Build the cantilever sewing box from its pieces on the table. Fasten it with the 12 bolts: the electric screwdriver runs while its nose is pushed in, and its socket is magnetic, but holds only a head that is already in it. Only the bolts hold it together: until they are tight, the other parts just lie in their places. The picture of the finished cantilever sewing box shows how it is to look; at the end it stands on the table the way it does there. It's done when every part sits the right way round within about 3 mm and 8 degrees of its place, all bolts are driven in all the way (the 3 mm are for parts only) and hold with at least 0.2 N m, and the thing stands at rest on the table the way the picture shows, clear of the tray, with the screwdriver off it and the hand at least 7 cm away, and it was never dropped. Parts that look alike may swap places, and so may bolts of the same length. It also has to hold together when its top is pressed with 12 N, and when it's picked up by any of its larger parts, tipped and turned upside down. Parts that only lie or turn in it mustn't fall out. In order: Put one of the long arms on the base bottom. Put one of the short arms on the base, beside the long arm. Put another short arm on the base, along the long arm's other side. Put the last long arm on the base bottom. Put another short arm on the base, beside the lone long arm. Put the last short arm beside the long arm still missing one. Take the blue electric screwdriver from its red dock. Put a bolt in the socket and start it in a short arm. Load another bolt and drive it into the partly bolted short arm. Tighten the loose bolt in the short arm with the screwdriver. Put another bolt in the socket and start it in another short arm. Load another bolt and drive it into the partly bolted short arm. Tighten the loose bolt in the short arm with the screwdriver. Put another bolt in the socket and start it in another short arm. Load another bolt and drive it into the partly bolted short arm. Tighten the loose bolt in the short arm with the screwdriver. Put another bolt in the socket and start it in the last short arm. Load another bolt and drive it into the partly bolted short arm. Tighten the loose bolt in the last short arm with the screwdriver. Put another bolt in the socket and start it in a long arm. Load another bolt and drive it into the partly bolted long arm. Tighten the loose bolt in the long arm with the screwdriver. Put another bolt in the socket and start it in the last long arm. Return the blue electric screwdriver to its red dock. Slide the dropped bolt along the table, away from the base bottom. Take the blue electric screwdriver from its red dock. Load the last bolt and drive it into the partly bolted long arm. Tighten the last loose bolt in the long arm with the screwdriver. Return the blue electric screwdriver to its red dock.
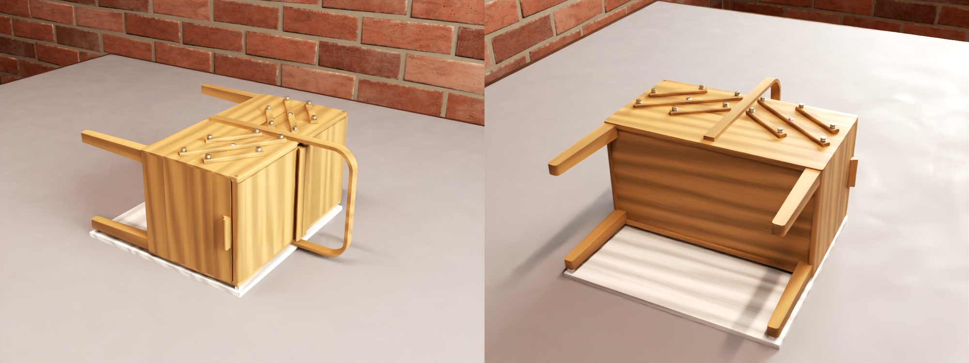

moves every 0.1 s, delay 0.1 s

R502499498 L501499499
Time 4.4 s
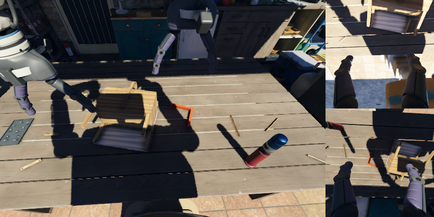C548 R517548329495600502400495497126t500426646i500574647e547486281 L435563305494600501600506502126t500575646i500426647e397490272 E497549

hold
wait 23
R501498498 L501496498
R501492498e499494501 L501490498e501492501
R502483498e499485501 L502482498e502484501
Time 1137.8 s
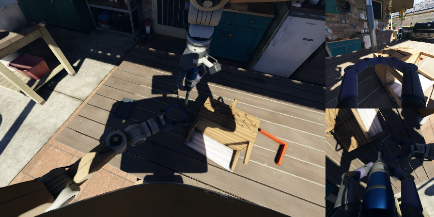C555 R526587339495600500412495452022t500480645i500519646e564503299 L526620337584499554554503416000t500507629i500494630e431605257 E500555

hold
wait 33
R500498498 L500498500
L499498501
R500498497 L499497502
R501498497 L499498502
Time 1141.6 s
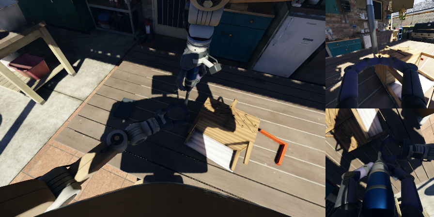C555 R526587339495600500412495452022t500479645i500519646e564503299 L526620338584499554554503416000t500507629i500494630e431605258 E500555

L499498501
L498498502
R501498498
L499498500
hold
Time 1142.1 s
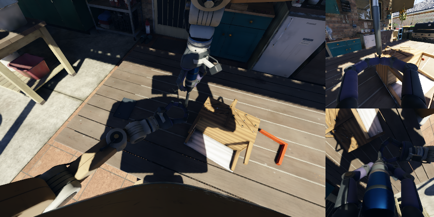C555 R526587339495600500412495452022t500480645i500519646e564503299 L525620339584499554554503416000t500507629i500494630e431604259 E500555

L500498499
L500498499
hold
hold
hold
Lt500498499
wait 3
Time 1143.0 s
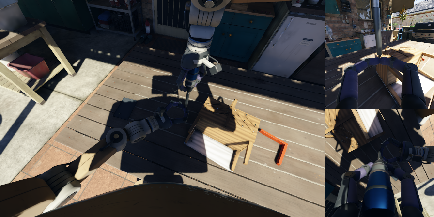C555 R526587339495600500412495452022t500480645i500519646e564503299 L525620339584499554554503416000t500507630i500494630e430604259 E500555

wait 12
Lt500496498i500505497
L500498499t500496497i500506496
L499497499i500507496
Lt500495497
L500497499
L500496498
hold
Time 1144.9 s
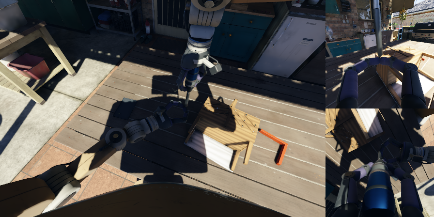C555 R526587339495600500412495452022t500480645i500519646e564503299 L525619339584499554554503416000t500507630i500494630e430604259 E500555

L500497499
hold
hold
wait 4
R500498498500484500500
R499498498500462500500
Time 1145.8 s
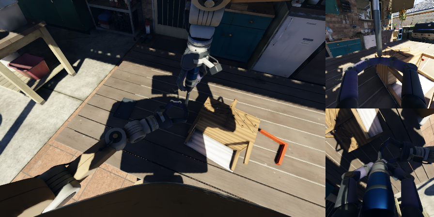C555 R526587339495600500413495451022t500480645i500518646e564503299 L525619339584499554554503416000t500507630i500494630e430605259 E500555

R498498497500448500500
R499498496500446500500
R500498496500446500500
R500498496500444500500e496490493
R501498497500445500500
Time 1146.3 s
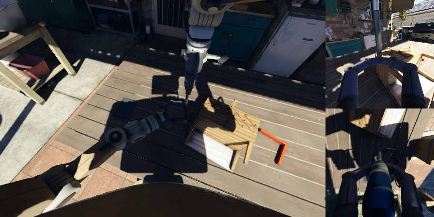C555 R523587337497600495488495401022t500480645i500519646e563499297 L525618339584499554554503416000t500507630i500494630e430605259 E500555

R501498497500447500500
R501498498500476501500
R500498499501518501500
R500498500501547500500
R500498501500556500500
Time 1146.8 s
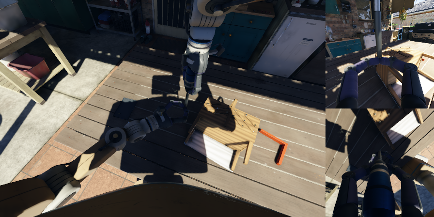C555 R523587337498600495519495402022t500480645i500519646e563496295 L525618339584499554554503416000t500507630i500494631e430604259 E500555

R500498501500556500500
R500498500500554500500
R501498500500556500500
R502498500500554500500
R502498500500540500500
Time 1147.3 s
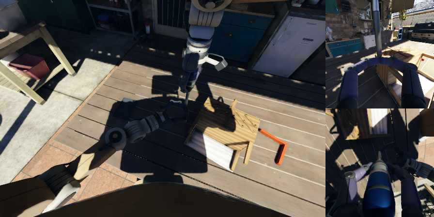C555 R525587339495600499427495432022t500480645i500519646e564502299 L525618339584499554554503416000t500507630i500494631e430605259 E500555

R501498499500517500500
hold
R500498498
hold
Lt500496497
L500498499i500506496
Lt500497498i500505497
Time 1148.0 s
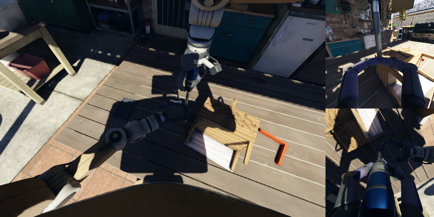C555 R526587339494600500412495452022t500480645i500518646e565504300 L525618339584499554554503416000t500507630i500494631e430605259 E500555

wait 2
L501500499
L501501499
L500503499
Ri500470484 L500505498
L500506498
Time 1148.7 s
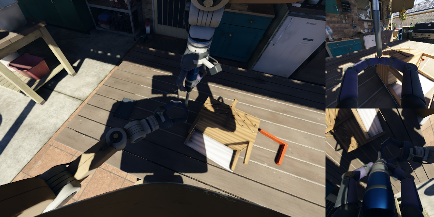C555 R526587339495600500412495452022t500479645i500518646e565504300 L525619339584499554554503416000t500507630i500494631e430604259 E500555

L500506499
L500504499
L500503499
hold
hold
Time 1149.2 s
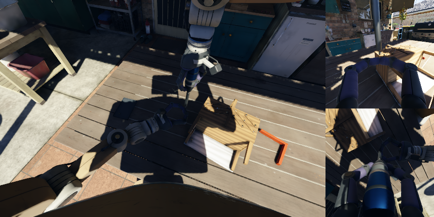C555 R526587339494600500412495452022t500479645i500519646e565504300 L525623339584499554554503416000t500506629i500495630e431604259 E500555

hold
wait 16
Le493497509
Le486494516
Le484491520
Le487490521
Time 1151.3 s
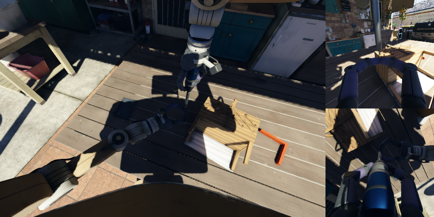C555 R526587339494600500412495452022t500479645i500519646e565504300 L525623339584499554554503416000t500506629i500495630e428603262 E500555

Le489489521
Le492488521
Le495487521
Le497487521
Le500486521
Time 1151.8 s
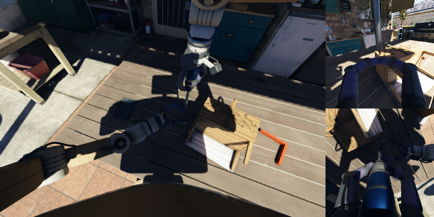C555 R526587339495600500412495452022t500479645i500519646e565504300 L525623339584499554554503416000t500506629i500495630e422597272 E500555

Le501486520
Re496498499 L495499495
L489500492
L482501489499501502500
L478502488498502505500e475491503
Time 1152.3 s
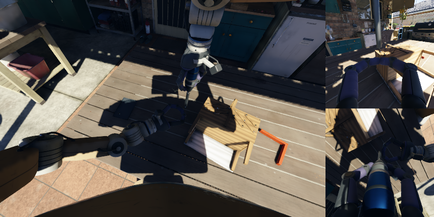C555 R526587339495600500412495452022t500479645i500519646e564503299 L522623337584500554554503416000t500506629i500495630e420593278 E500555

L476502489496504509500
L476501491494506513500
L476501492493508516500
L475501492492509517500
L479502493493508515500
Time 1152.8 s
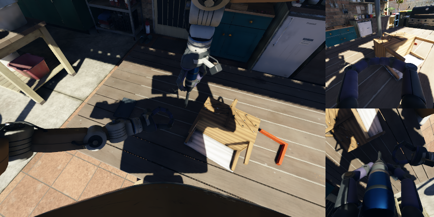C555 R526587339495600500412495452022t500479645i500519646e565503299 L508625332586525544544505410000t500506629i500495630e401580283 E500555

L485501494495507511500e488475513
R508499500 L498500497497505507500
R516500501 L512499501
R527502504 L526498504
R535503506 L535497506
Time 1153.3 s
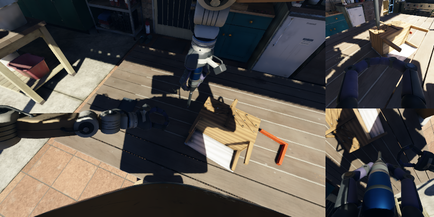C555 R532588340495600500412495452022t500479645i500518646e570503300 L509626332586536537537505407000t500506629i500495630e402574289 E500555

R541503507 L541498507
R544503508501501500500 L544498508e541504513
R546504508 L546499508
R546504507 L545499508
R546504507 L545498507e548501505
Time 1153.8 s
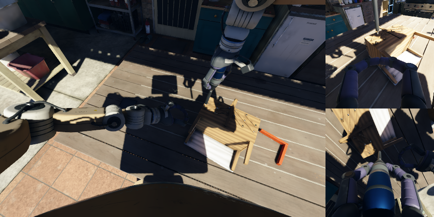C555 R552590344494600501412495453022t500479645i500518646e582504299 L529626336586537536537505407000t500506629i500495630e418576293 E500555

R544504508 L545497507
R544504508 L545497507e551495501
R544504507 L543498507
R539507507501500500500 L537498507
R533511506 L532498505
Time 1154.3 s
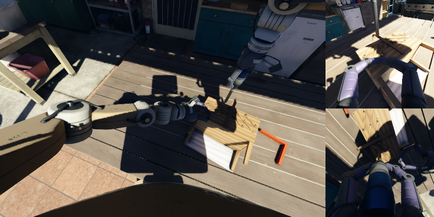C555 R575594349494600501412495453022t500479645i500518646e595507297 L552626340586537536537505407000t500506629i500495630e443576294 E500555

R519513503 L518498503
R507512499
R500507498 L498498499
R498501498
hold
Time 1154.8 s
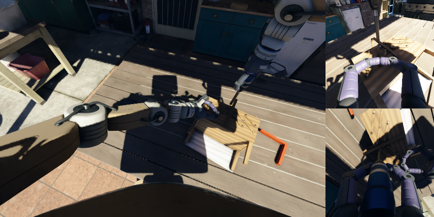C555 R582601350494600501412495453022t500479645i500518646e599512297 L559626342585537537537505407000t500506629i500495630e454575291 E500555

hold
hold
hold
hold
hold
hold
L499498498
hold
hold
hold
hold
hold
hold
hold
hold
hold
hold
hold
hold
hold
hold
hold
hold
hold
hold
hold
hold
hold
hold
hold
hold
hold
hold
hold
hold
hold
hold
hold
hold
hold
hold
hold
hold
hold
hold
hold
hold
Ri500470485
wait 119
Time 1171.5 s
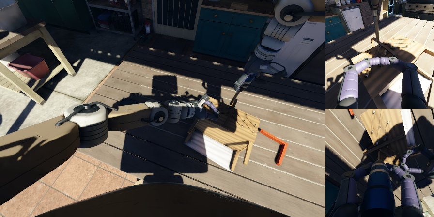C555 R582601351494600501412495453022t500479645i500518646e599512297 L559626342585537537537505407000t500506629i500495630e454575291 E500555

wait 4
R499498498
R499499497
R498500495
R498499495
R498499495
R498500496
R498500496
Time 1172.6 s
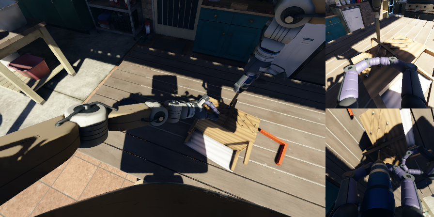C555 R582602349494600501412495453022t500479645i500518646e600512297 L559626342585537537537506407000t500506629i500495630e454575291 E500555

hold
hold
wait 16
R499497499
hold
hold
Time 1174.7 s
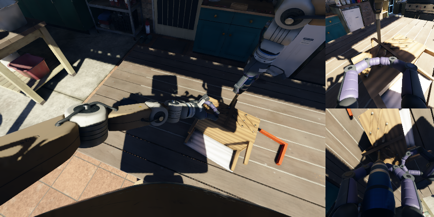C555 R582602349494600501412495453022t500479645i500518646e600512297 L559626342585537537537505407000t500506629i500495630e454575291 E500555

Rt500521490
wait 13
R499498499
R500500499
R500501499
hold
hold
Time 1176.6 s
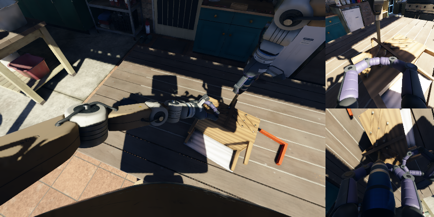C555 R582603349494600501412495453022t500480645i500519646e600513297 L559626342585537537537505407000t500506629i500495630e454575291 E500555

hold
hold
hold
hold
hold
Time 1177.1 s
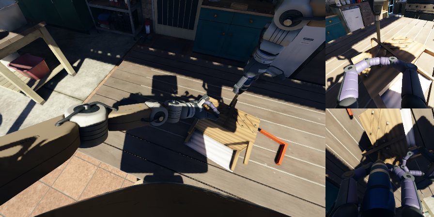C555 R582603349494600501412495453022t500480645i500519646e600513297 L559626342585537537537505407000t500506629i500495630e454575291 E500555

hold
hold
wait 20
R499498499
R499499499
R498500499
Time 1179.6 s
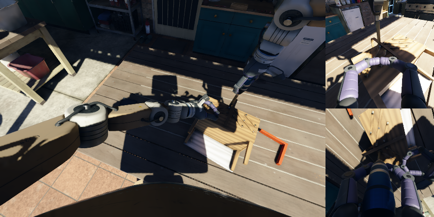C555 R582603349494600501412495453022t500480645i500519646e600513297 L559626342585537537537506407000t500506629i500495630e454575291 E500555

R498500499e498507503
R499499499
hold
R500498498
R499498497e501506502
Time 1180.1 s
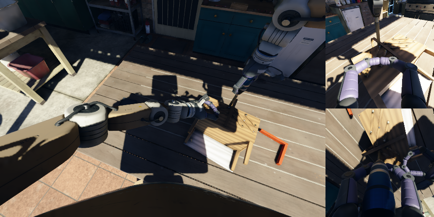C555 R582604350494600501412495453022t500480645i500519646e600514298 L559626342585537537537506407000t500506629i500495630e454575291 E500555

hold
R498498497
R497498498
R497498499
hold
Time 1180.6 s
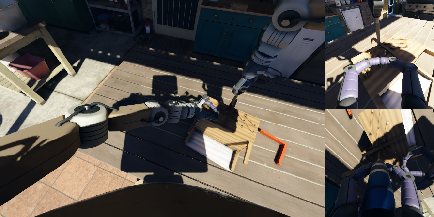C555 R582605349494600501412495453022t500480645i500518646e601516298 L559626342585537537537505407000t500506629i500495630e454575291 E500555

R499498499
hold
R499498498
R499499498
R499500498
R500501498
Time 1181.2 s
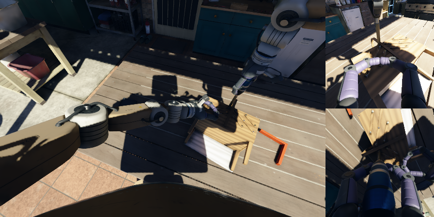C555 R582605350494600501412495453022t500480645i500518646e601516298 L559626342585537537537506407000t500506629i500495630e454575291 E500555

R500502498
R500503498t500521491
R499503498
hold
R499502498
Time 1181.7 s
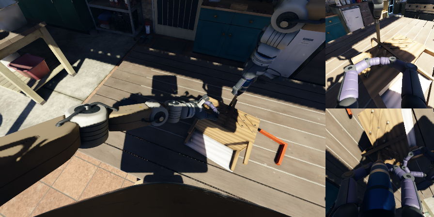C555 R582606350494600501412495453022t500480645i500518646e601517298 L559626342585537537537506407000t500506629i500495630e455575291 E500555

hold
R499503498
hold
hold
R499503498
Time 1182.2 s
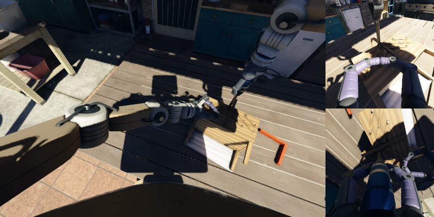C555 R582606350494600501412495453022t500480645i500518646e601517299 L559626342585537537537506407000t500506629i500495630e455575291 E500555

hold
hold
hold
hold
R499503498
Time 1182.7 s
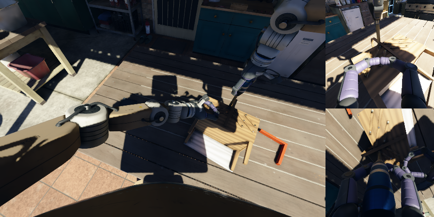C555 R582606350494600501412495453022t500480645i500518646e601517299 L559626342585537537537506407000t500506629i500495630e455575291 E500555

hold
R500503498
hold
R499503498
hold
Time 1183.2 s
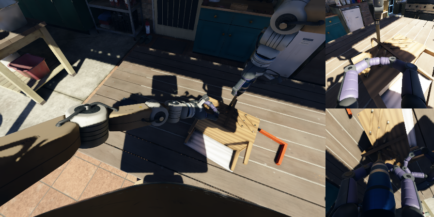C555 R582607350494600501412495453022t500480645i500519646e601517299 L559626342585537537537506407000t500506629i500495630e455575291 E500555

hold
hold
hold
hold
hold
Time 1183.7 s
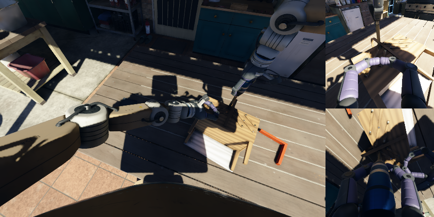C555 R582607350494600501412495453022t500480645i500519646e601517299 L559626342585537537537506407000t500506629i500495630e455575291 E500555

hold
hold
hold
hold
hold
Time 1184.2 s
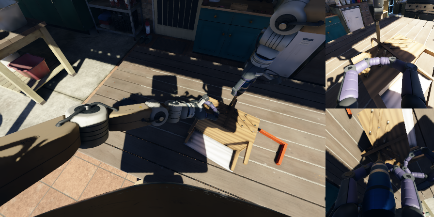C555 R582607350494600501412495453022t500480645i500519646e601517299 L559626342585537537537506407000t500506629i500495630e455575291 E500555

hold
hold
hold
hold
hold
